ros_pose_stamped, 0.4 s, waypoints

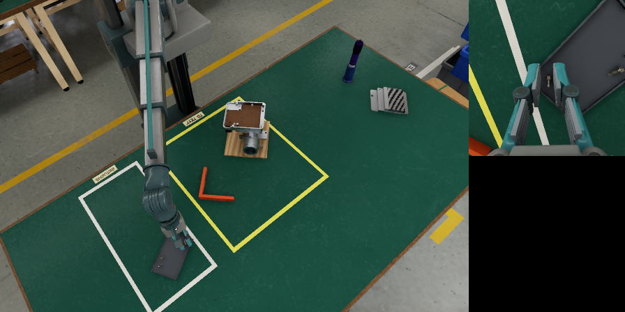R 834 -418 43, 32 1 -95, -20 -98 -8, 15. Base. Camera 1283 -489 1185, -45 31 -84, 62 78 -5
pose: {position: {x: 0.8335, y: -0.4182, z: 0.0425}, orientation: {x: -0.981, y: 0.106, z: -0.161, w: 0.024}}
gripper: {position: 0.0148}
base: {forward: 0.0000, left: 0.0000, turn_left: 0.000}

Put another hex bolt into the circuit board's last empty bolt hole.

pose: {position: {x: 0.8325, y: -0.4178, z: 0.0226}, orientation: {x: -0.977, y: 0.137, z: -0.162, w: 0.019}}
gripper: {position: 0.0117}
base: {forward: 0.0000, left: 0.0002, turn_left: 0.000}
